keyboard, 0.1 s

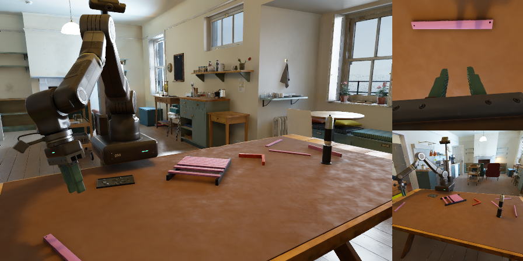R -319 276 669, 26 97 -5, -77 23 60, 34. Base. Camera 415, 0 19 98, 100 1 0

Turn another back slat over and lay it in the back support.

> a7 f7 k4 q6 l2
